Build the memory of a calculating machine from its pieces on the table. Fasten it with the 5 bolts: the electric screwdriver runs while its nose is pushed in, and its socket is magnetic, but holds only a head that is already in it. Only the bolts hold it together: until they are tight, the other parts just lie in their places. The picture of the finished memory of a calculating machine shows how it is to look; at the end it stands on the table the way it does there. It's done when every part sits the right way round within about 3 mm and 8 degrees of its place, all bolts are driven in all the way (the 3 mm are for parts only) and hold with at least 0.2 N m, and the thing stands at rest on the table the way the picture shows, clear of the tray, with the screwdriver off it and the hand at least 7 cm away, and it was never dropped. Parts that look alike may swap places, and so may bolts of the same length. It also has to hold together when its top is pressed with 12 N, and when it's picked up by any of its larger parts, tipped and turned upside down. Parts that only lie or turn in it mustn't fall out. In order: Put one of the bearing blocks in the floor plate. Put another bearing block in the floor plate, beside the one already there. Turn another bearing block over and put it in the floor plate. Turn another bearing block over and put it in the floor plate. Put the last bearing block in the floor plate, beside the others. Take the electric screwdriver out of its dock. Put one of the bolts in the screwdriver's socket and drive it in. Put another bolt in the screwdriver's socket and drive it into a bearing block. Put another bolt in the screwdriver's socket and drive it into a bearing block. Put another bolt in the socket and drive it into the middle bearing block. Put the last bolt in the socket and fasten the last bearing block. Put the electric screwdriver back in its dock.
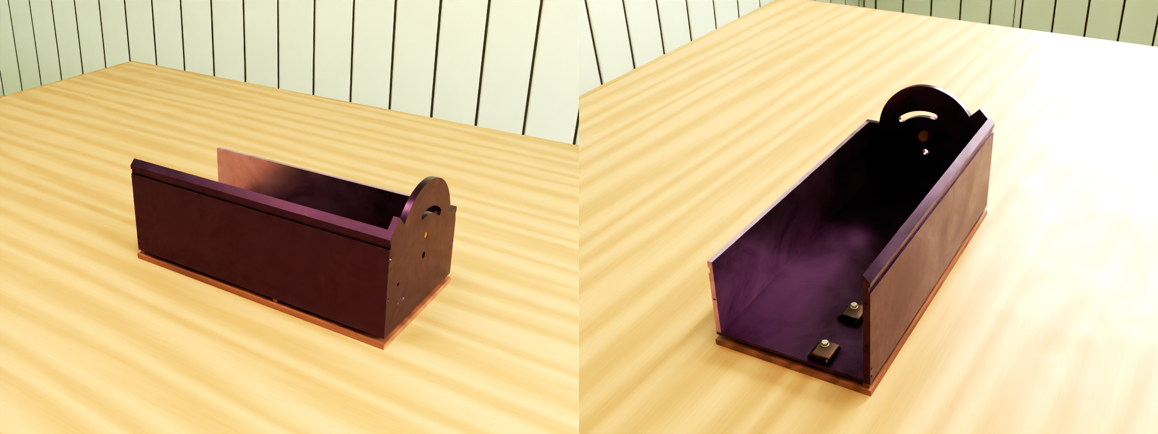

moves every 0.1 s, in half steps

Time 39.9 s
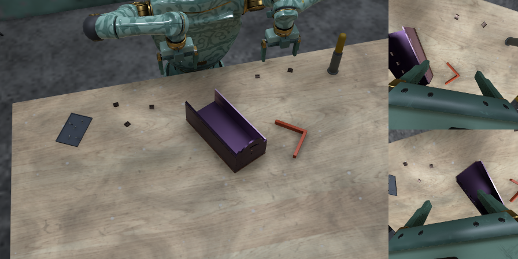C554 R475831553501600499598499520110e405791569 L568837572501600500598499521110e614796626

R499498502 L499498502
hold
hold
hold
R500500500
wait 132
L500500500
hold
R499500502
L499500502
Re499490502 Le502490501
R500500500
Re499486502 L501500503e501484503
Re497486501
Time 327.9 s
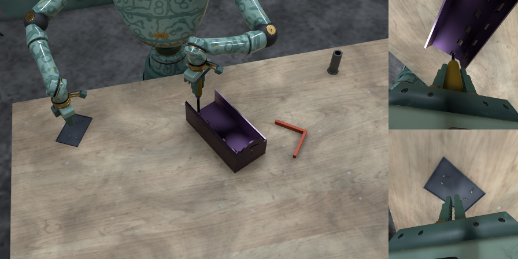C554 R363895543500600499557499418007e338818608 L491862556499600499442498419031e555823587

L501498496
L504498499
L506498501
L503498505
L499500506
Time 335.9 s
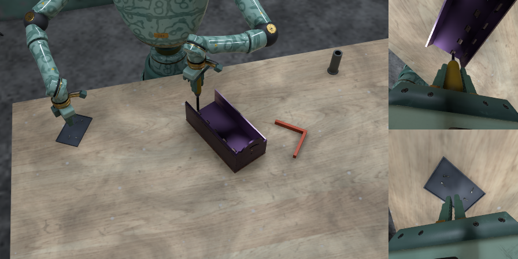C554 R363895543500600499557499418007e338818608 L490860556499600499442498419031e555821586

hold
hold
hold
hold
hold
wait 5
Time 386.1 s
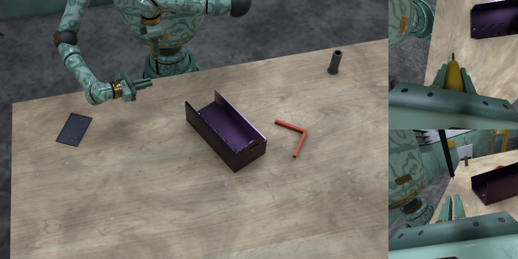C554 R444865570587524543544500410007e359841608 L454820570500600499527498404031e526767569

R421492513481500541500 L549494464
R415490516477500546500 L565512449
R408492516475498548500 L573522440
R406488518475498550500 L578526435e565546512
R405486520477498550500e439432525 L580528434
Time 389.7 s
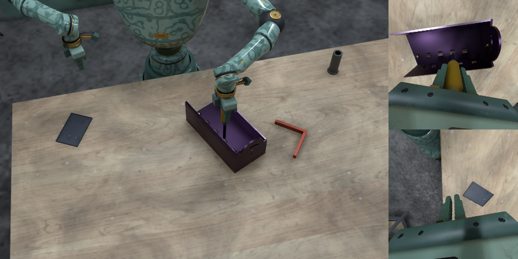C554 R377855582500600499545499411007e321800629 L515859521501600498528498404031e558802580

hold
hold
hold
hold
hold
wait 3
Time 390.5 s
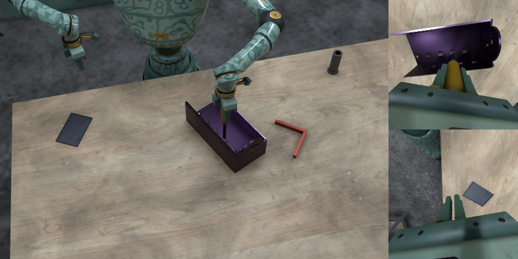C554 R377855582500600499545499411007e321800629 L515859521501600498528498404031e558802580

hold
hold
hold
hold
hold
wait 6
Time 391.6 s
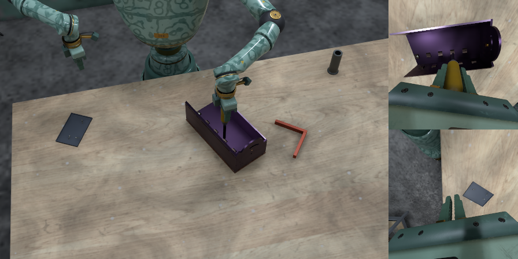C554 R377855582500600499545499411007e321800629 L515859521501600498528498404031e558802580

hold
hold
hold
hold
hold
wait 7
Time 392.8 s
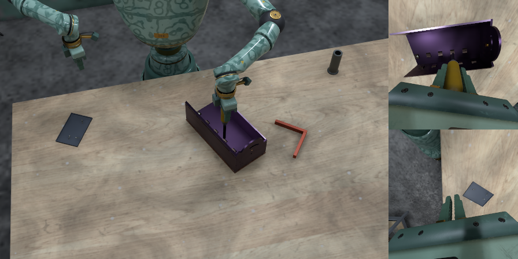C554 R377855582500600499545499411007e321800629 L515859521501600498528498404031e558802580

hold
hold
hold
hold
hold
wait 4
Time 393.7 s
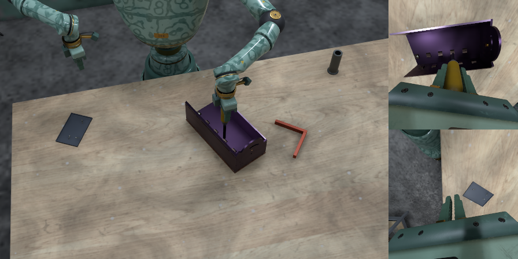C554 R377855582500600499545499411007e321800629 L515859521501600498528498404031e558802580

hold
hold
hold
hold
hold
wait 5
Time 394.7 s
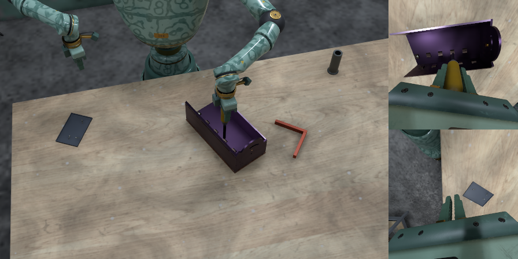C554 R377855582500600499545499411007e321800629 L515859521501600498528498404031e558802580

hold
hold
hold
hold
hold
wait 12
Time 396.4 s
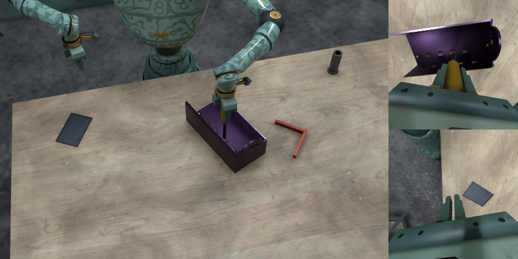C554 R377855582500600499545499411007e321800629 L515859521501600498528498404031e558802580

hold
hold
hold
hold
hold
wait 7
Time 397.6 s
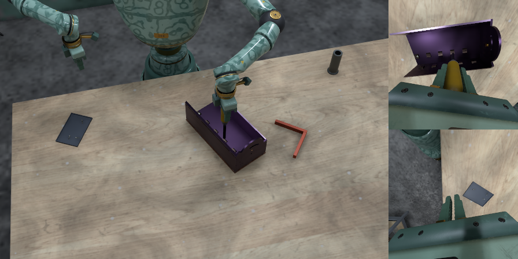C554 R377855582500600499545499411007e321800629 L515859521501600498528498404031e558802580

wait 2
L500498500
L502502500
L503506503
L503506503
L503504503
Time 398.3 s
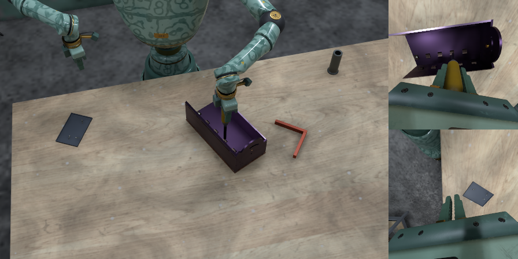C554 R377855582500600499545499411007e321800629 L516861521501600498527498404031e558802580

L502502500
L500502500
hold
L500500502
hold
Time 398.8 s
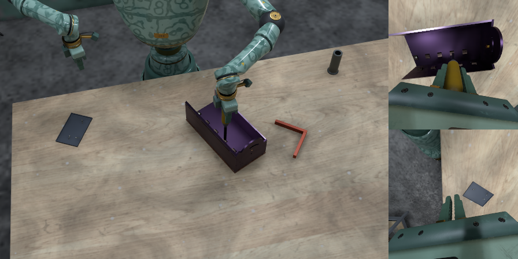C554 R377855582500600499545499411007e321800629 L516862521501600498528498404031e558803581

L498498500
L498498498
L500498498
L503498503
hold
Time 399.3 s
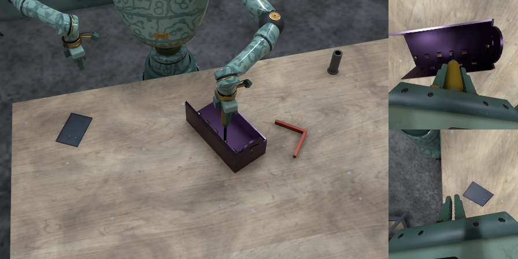C554 R377855582500600499545499411007e321800629 L516862520501600498528498404031e558803580

L501498504
hold
L498498502
hold
L498498500
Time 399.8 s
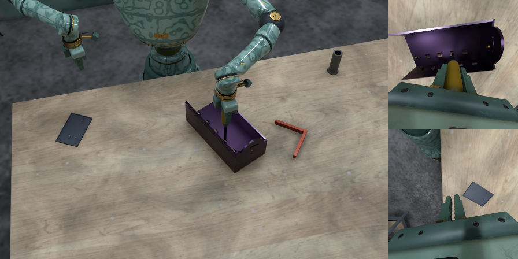C554 R377855582500600499545499411007e321800629 L516862521501600498528498404031e558803581

hold
L500500500
L502502500
L502502500
L500500500
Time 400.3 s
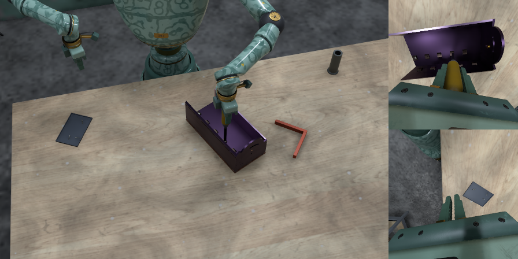C554 R377855582500600499545499411007e321800629 L516863520501600499528498404031e558804581

hold
hold
L500498502
hold
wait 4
L500504502
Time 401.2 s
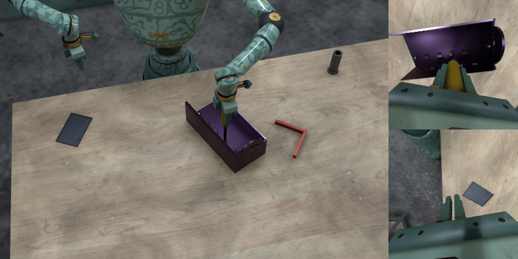C554 R377855582500600499545499411007e321800629 L516863520501600498528498404031e558804580

L500510502
L500512502
L500514502
hold
hold
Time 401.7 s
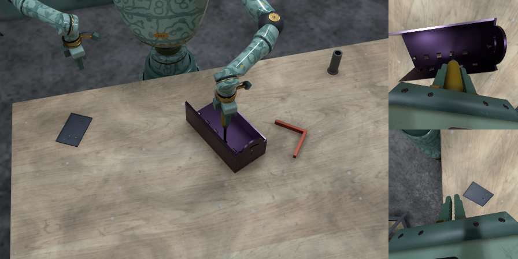C554 R377855582500600499545499411007e321800629 L516865520501600498528498404031e558805581

L502510502
hold
hold
hold
L504510501
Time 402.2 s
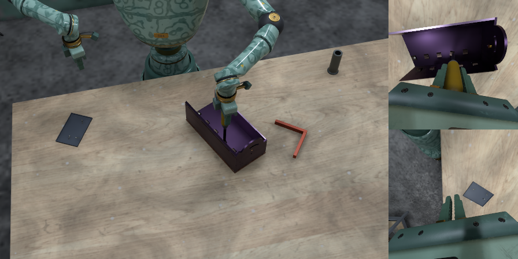C554 R377855582500600499545499411007e321800629 L516865520501600498528498404031e558805581

hold
L503510503
hold
hold
hold
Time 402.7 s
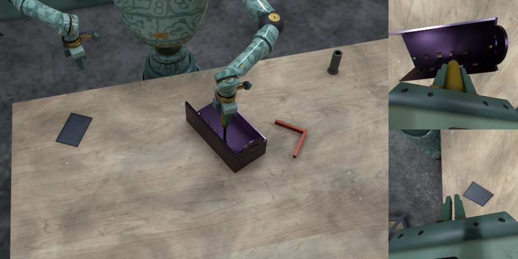C554 R377855582500600499545499411007e321800629 L516865521500600498528498404031e558805581

hold
hold
hold
hold
L502512500e495518503
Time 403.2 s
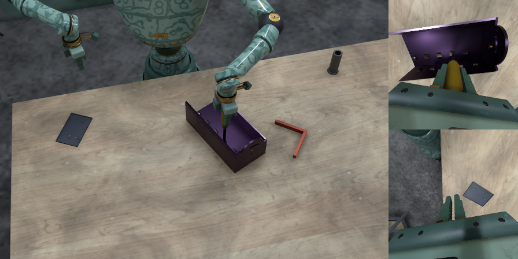C554 R377855582500600499545499411007e321800629 L516865520500600498529498404031e558805581

L502510502
L503512503
hold
hold
hold
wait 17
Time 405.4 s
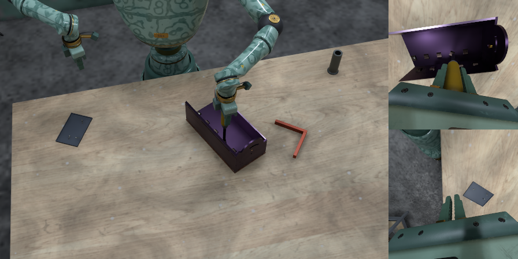C554 R377855582500600499545499411007e321800629 L516865520500600498528498404031e558807581

hold
hold
hold
hold
hold
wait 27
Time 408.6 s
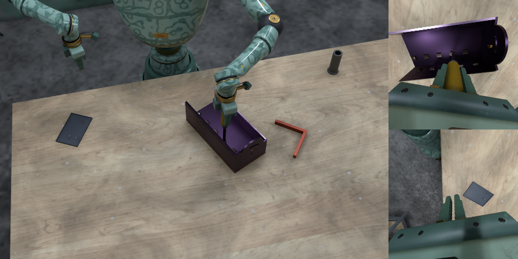C554 R377855582500600499545499411007e321800629 L516865520500600498528498404031e558807581

hold
hold
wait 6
L503504503
L503498503
L504492501
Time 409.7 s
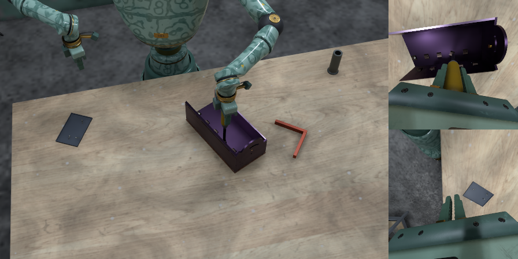C554 R377855582500600499545499411007e321800629 L516864521500600498528498404031e558806581

L504490501
L502492500500500500500
hold
hold
hold
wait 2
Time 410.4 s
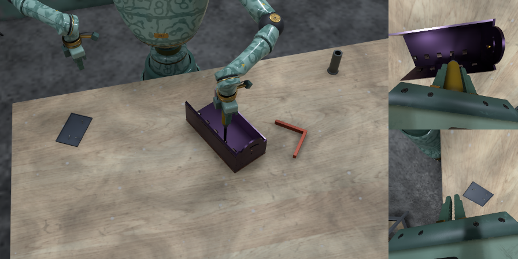C554 R377855582500600499545499411007e321800629 L516863520501600498528498404031e558806581

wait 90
L502498500
hold
hold
hold
hold
hold
hold
hold
L500500502
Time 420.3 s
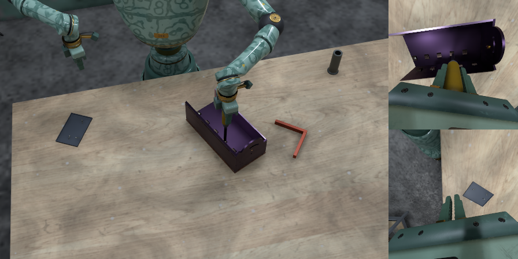C554 R377855582500600499545499411007e321800629 L516864520500600498528498404031e558806581

L500506502
L500512502
L500512500
L502514500
L502510500
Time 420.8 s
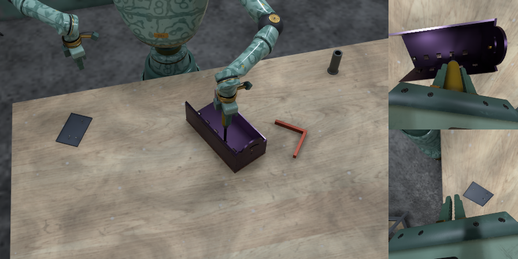C554 R377855582500600499545499411007e321800629 L516865521501600498527498404031e558807581

hold
L502508502
L502508500
L500510500
hold
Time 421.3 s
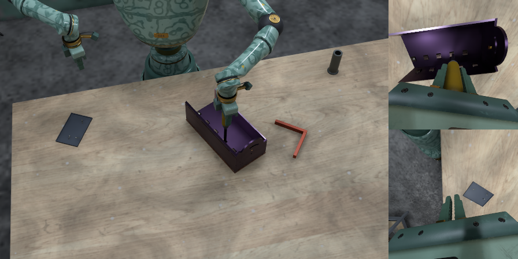C554 R377855582500600499545499411007e321800629 L516866521500600498527498404031e558807581

hold
L500510500
hold
hold
hold
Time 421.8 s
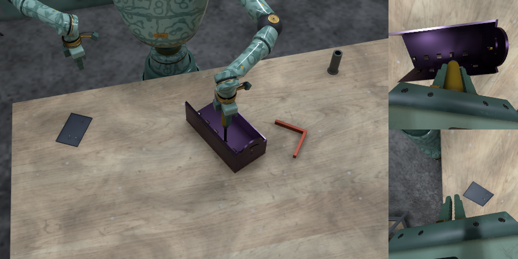C554 R377855582500600499545499411007e321800629 L516866521502600499529498404031e557807581

hold
hold
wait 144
L502510500
L502508500
L500504500
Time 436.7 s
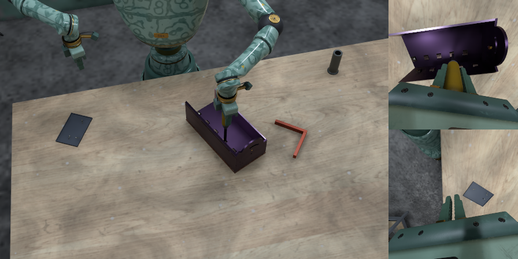C554 R377855582500600499545499411007e321800629 L516866521501600498527498404031e558807581

L500502500
L500500500
L502500500
L502498500
L502496500
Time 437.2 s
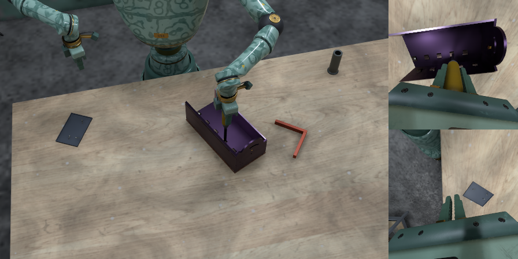C554 R377855582500600499545499411007e321800629 L517865521500600499528498404031e558806581

hold
hold
hold
hold
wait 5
L500496500
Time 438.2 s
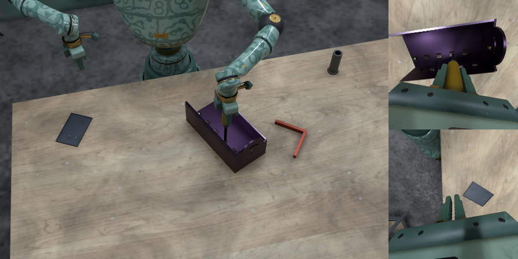C554 R377855582500600499545499411007e321800629 L517865521500600499528498404031e558806581

L500494500
hold
hold
hold
hold
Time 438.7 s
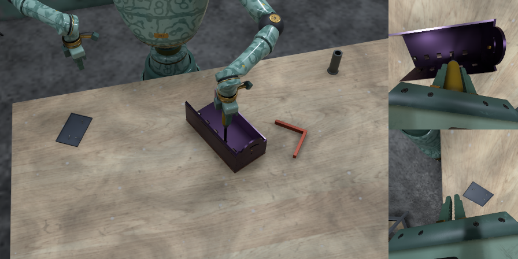C554 R377855582500600499545499411007e321800629 L517864520500600499528498404031e558806581

hold
hold
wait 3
L500496502
L500494500
hold
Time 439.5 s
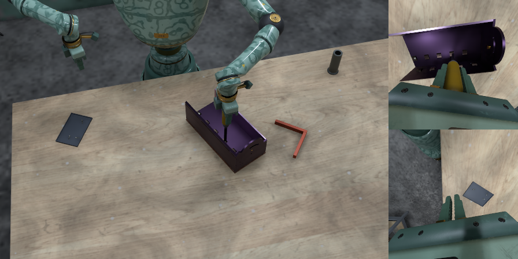C554 R377855582500600499545499411007e321800629 L517864520501600498528498404031e558806581

hold
L500498502
hold
hold
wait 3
L500496502
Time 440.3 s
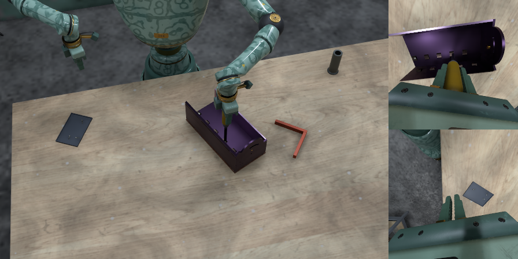C554 R377855582500600499545499411007e321800629 L517864520501600498528498404031e558806581

L500494502
hold
hold
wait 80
L500490500
L500484500
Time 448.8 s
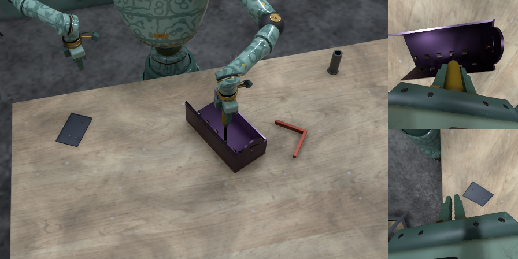C554 R377855582500600499545499411007e321800629 L517863520501600498528498404031e558805581

L496482499
L494484499
L494488499
hold
hold
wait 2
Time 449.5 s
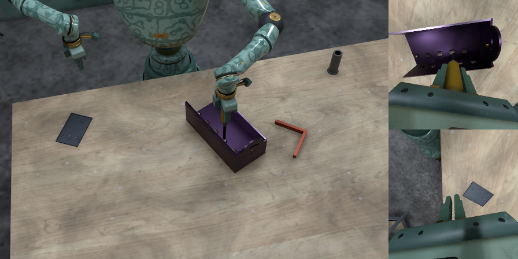C554 R377855582500600499545499411007e321800629 L516860520501600498528498404031e558804580

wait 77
L500498502
L503506503
L505514503
L505514503
L504510501
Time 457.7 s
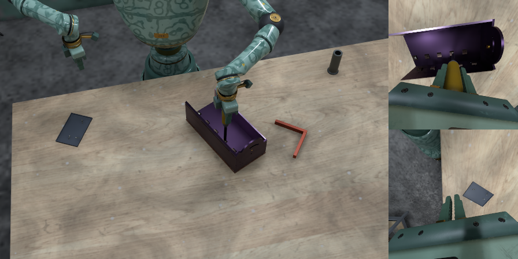C554 R377855582500600499545499411007e321800629 L516863520501600498528498404031e558805581

L502506502
L500504502
L500502502
L500502502
hold
